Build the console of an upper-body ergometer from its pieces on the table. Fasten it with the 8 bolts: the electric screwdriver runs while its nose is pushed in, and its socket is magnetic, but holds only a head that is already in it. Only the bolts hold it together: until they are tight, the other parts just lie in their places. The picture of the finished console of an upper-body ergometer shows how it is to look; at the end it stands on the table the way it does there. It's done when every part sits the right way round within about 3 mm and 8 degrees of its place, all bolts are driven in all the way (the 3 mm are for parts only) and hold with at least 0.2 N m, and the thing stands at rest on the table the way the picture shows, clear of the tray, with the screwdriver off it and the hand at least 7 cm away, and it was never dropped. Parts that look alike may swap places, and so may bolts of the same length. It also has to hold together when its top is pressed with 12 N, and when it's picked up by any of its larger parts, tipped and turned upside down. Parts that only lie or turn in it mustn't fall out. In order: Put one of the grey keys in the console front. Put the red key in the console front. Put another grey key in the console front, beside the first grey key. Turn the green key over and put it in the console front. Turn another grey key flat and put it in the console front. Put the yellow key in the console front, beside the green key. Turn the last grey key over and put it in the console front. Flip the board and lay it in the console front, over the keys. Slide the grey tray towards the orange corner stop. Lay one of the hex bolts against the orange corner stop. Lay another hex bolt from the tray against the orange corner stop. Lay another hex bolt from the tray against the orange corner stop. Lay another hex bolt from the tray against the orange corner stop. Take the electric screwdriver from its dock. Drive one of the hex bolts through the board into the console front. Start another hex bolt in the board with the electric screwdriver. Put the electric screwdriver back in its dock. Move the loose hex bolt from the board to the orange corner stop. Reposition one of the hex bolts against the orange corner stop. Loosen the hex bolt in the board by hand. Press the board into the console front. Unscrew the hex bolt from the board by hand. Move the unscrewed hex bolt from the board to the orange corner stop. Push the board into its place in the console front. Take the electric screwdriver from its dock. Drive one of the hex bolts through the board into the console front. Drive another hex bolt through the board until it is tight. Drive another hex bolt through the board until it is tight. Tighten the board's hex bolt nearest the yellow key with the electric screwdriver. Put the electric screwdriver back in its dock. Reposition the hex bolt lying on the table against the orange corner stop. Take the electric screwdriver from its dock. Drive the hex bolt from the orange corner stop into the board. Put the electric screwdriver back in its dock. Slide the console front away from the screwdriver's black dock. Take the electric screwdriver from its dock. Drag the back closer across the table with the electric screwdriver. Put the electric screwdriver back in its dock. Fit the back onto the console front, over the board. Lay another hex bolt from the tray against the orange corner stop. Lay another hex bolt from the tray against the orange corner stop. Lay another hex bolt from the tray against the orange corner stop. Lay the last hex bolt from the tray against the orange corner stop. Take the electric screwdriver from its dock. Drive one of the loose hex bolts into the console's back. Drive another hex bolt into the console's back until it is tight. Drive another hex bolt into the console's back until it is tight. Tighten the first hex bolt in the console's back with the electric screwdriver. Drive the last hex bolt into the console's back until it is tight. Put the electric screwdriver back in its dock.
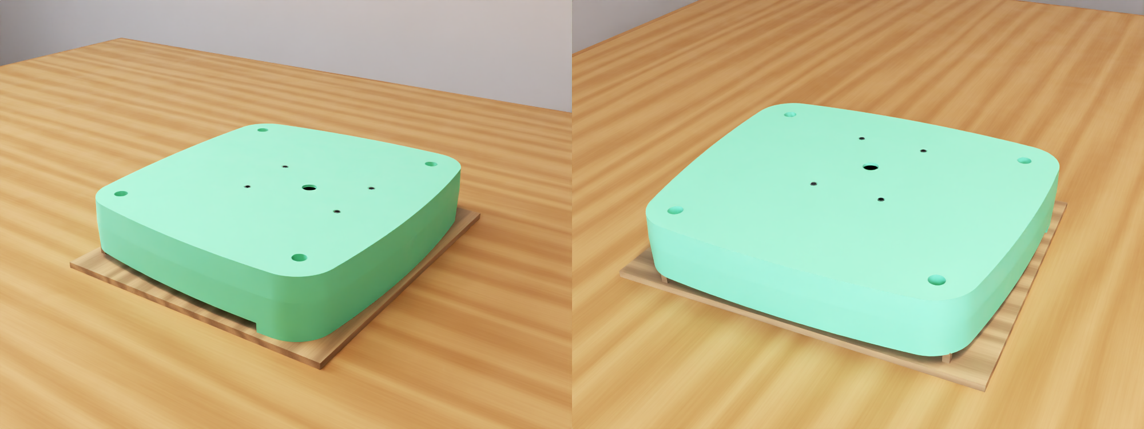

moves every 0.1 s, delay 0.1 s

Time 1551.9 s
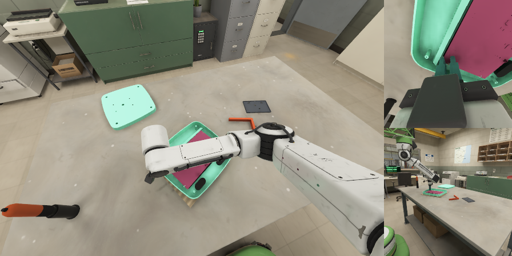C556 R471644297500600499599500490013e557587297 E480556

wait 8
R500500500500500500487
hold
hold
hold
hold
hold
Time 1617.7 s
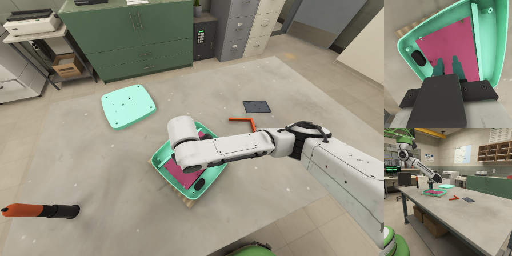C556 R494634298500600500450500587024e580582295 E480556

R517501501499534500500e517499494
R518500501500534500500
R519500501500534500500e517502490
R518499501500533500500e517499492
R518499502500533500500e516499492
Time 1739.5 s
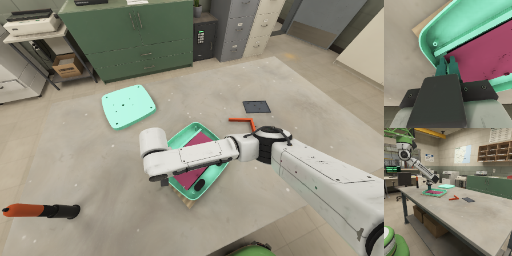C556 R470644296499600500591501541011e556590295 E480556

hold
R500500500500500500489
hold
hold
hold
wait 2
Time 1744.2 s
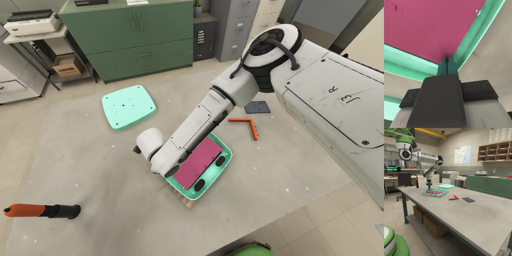C556 R471644293500600500490500401006e539537314 E480556

hold
R500498499
hold
R500500500500500500500
hold
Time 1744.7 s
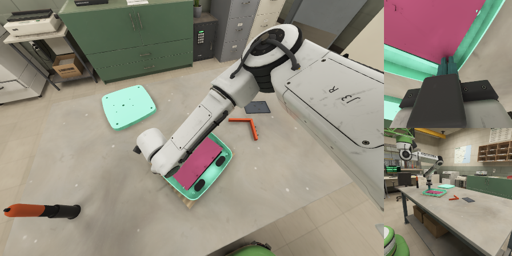C556 R471644293500600500490500401006e539537314 E480556

hold
hold
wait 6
R500500500500501500500
R500499499
hold
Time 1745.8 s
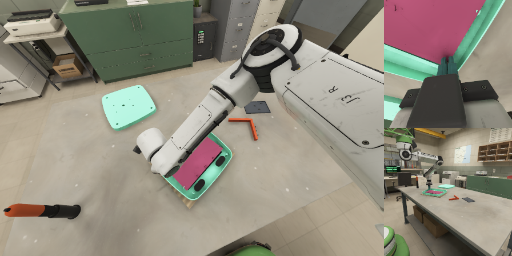C556 R471644293500600500489500401006e539537314 E480556

hold
hold
hold
hold
hold
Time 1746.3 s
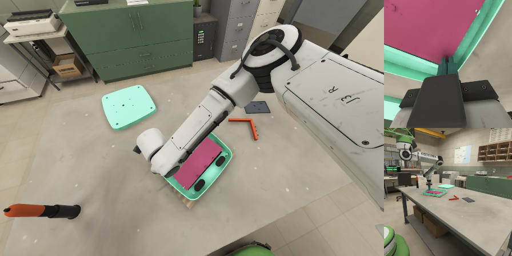C556 R471644293500600500489500401006e539537314 E480556

R500499499499500500515
R500499499499500500505
hold
hold
hold
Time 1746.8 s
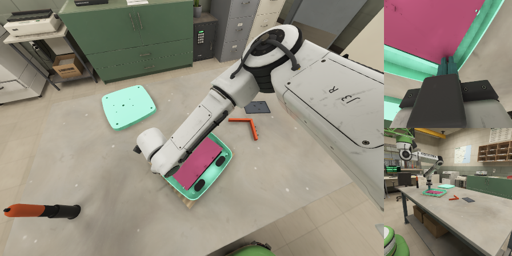C556 R471644293500600500489500401008e539537314 E480556

hold
R500500501500508500500
R500500501500525500500
R500500500500538500500
R500499500500544500500
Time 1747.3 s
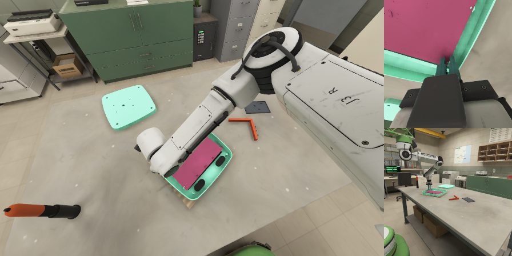C556 R471644293500600499474499403011e540538314 E480556

R500499500500545500500e509515499
R501500500500545500500
R500500500500544500500
R500500500500544500500
R500500500500545499500
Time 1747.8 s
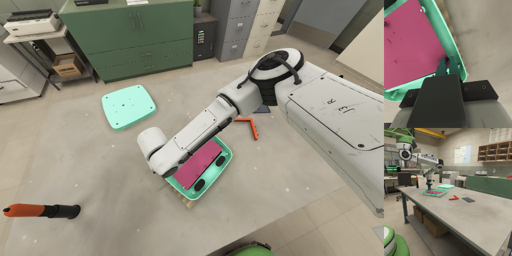C556 R471644295499600499412499452011e545547315 E480556

R500500500500545499500e507516496
R500500500500544500500
R500499500501544500500
R500500499500545500500
R500500500500545500500e507519494
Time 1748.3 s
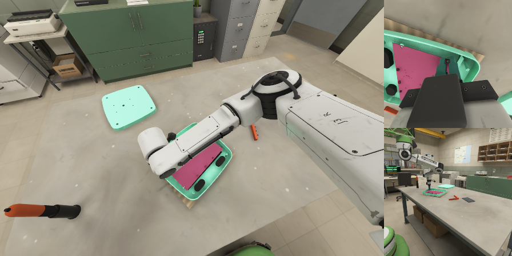C556 R471644293500600500407500537011e551559311 E480556

R500500500500545500500
R499500500500544500500
R500500500500544500500
R500500500500544500500e504519490
R500500499500545500500
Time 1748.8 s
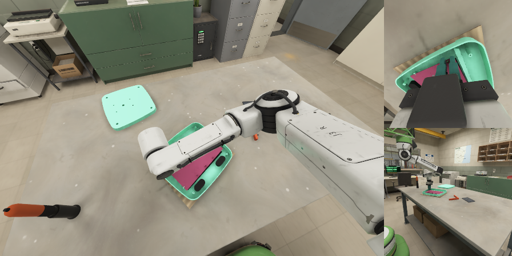C556 R470644295499600500463500593011e554570308 E480556

R500500500500545499500
R500500500500545500500
R500500500500544500500e503521488
R501500499500544500500
R501500501500545500500
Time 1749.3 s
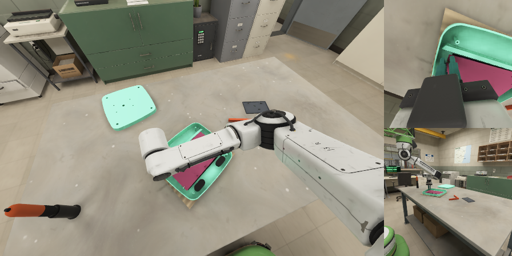C556 R471644293499600500533501594011e557579301 E480556

R500499500500545500500e500521483
R500500500500544499500
R500500499500536500500
R500500499500520500500
hold
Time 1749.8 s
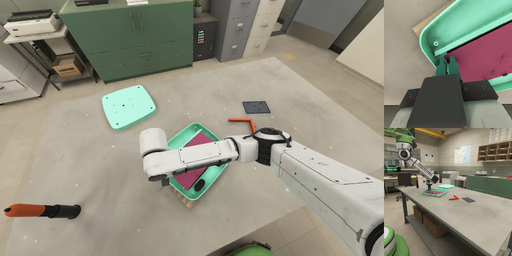C556 R471644293499600500591501542011e557591291 E480556

hold
hold
R500499500501499500489
hold
R500500500500500500500
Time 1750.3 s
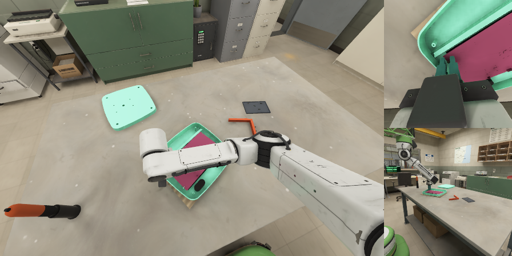C556 R471644293500600500591500540011e557591292 E480556

hold
hold
hold
R500500500500492500500
R500500500500475500500e501486513
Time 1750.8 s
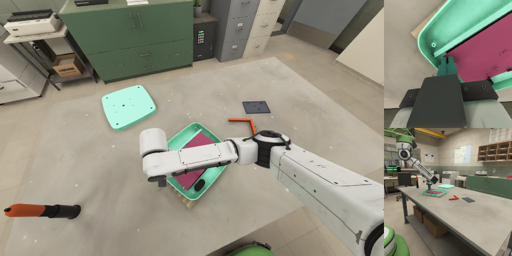C556 R471644293500600500591500541005e557591292 E480556

R500500500500461500500
R500500500500456500500
R500500500500455500500e499476517
R500500500500455500500
R500500500500456500500
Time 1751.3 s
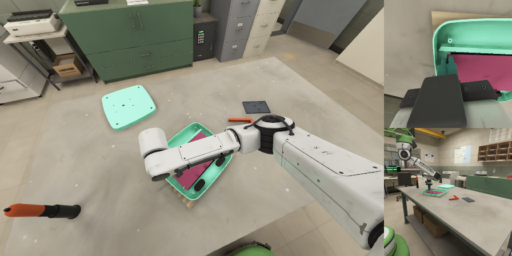C556 R471644293499600500535500594005e556579301 E480556

R500500500500456500500
R500500500500455500500e495476514
R500500500500455500500
R500500500500456500500
R500500500500456500500
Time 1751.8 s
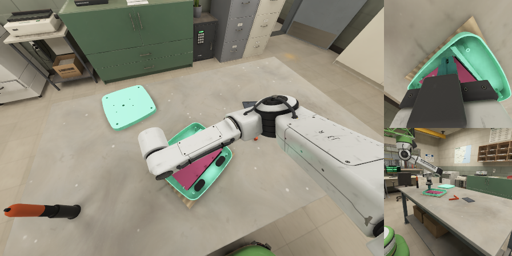C556 R471644293499600499464500593005e555570306 E480556

R500500500501455500500e492478510
R500500500501455500500
R501500500500456500500
R500500501500456500500
R500500501500455500500e491479506
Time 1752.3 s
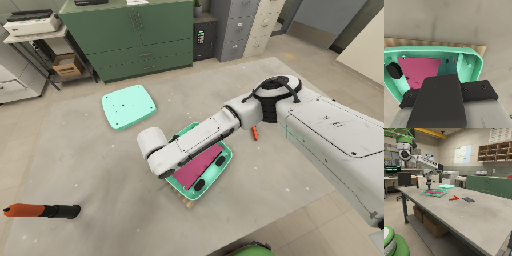C556 R470644295499600499408500540005e551559312 E480556

R500500501500455500500
R500500501500456500500
R500500501501456500500
R500500501501455500500e490481503
R500500500501455500500
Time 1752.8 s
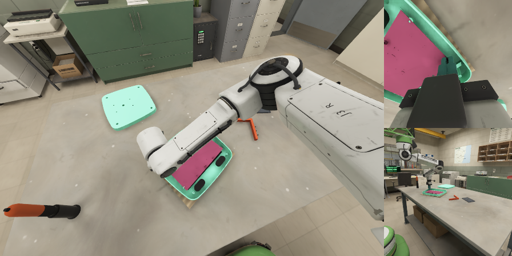C556 R471644293500600499412500453005e545547314 E480556

R500500500500456500500
R500500500500456500500e490482502
R500500500500455500500
R500500500500455500500
R500500500500464500500
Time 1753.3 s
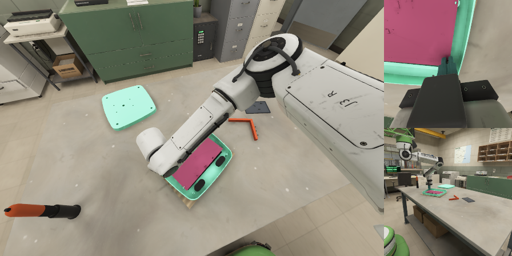C556 R471644293500600500472500404005e540539314 E480556

R500500500500481500500
R500500500500494500500
hold
hold
hold
hold
hold
hold
hold
hold
hold
hold
R500499500
R500498500
hold
R500500500
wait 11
R500501500
hold
hold
hold
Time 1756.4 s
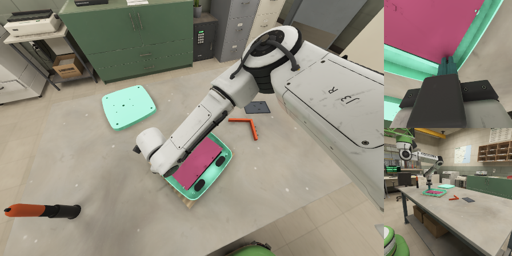C556 R471644293500600500489500401005e539537314 E480556

hold
hold
R500501500500500500514
R500501500500500500506
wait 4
R500499499500509501500
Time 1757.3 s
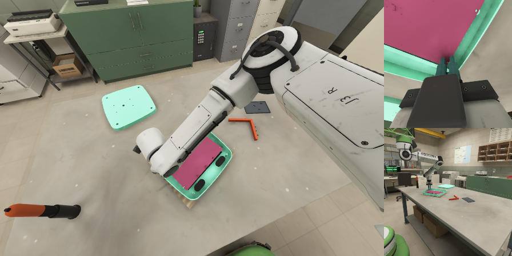C556 R471644293500600500489500401011e539537314 E480556

R500500499500527501500
R501500500500540500500
R501500500500544500500
R500499500500544500500e509515499
R500500500500545500500
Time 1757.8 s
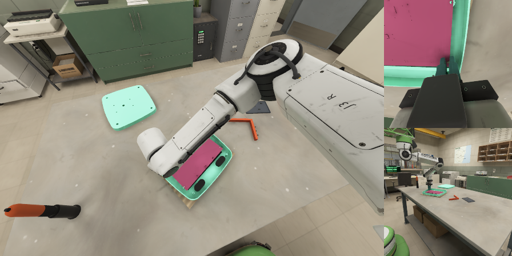C556 R471644293500600500444499417011e543543314 E480556

R500500500500545500500
R500500499500545500500
R500500500500544500500e508516496
R500500500500544500500
R500500500500545500500
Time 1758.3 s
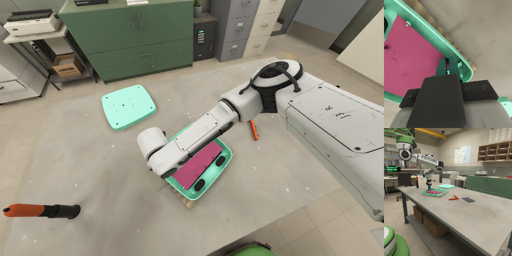C556 R470644295499600500400499492011e548554314 E480556

R500500500500545500500
R500500500500544499500
R500500500500544500500e506518494
R500500500500545500500
R500499500500545500500
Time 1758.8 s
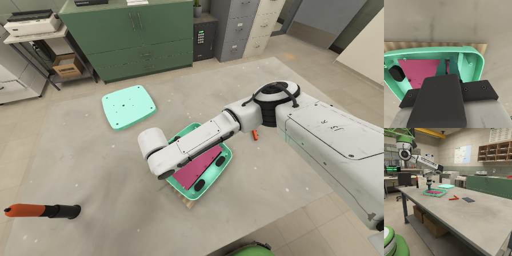C556 R471644293499600500419500559011e552563309 E480556

R500500500500544500500
R500501500500544500500
R500500500500545500500e504520489
R500500500500545500500
R500500499500544500500
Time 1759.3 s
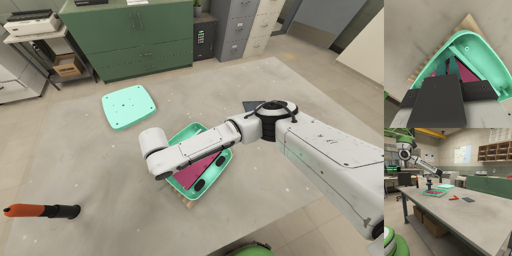C556 R471644293499600500495500600011e556575303 E480556

R500500499500544500500
R500499500500545500500e501520486
R500499500500545500500
R500499500500544500500
R500500499500544499500
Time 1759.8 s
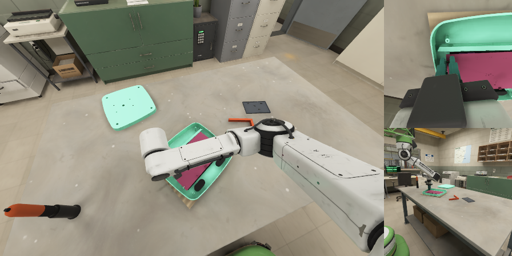C556 R471644293499600500563501578011e557585297 E480556

R500500500500535499500e498515486
R500499500500518500500
hold
hold
hold
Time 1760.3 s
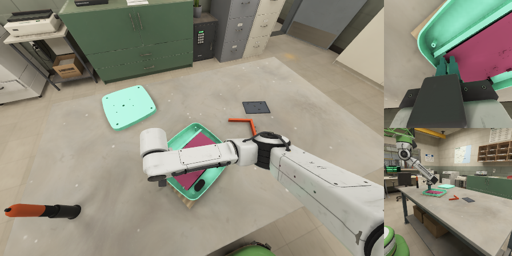C556 R471644293500600500592501540011e557592291 E480556

R500500500500500500489
hold
hold
hold
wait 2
R500500500500490500500
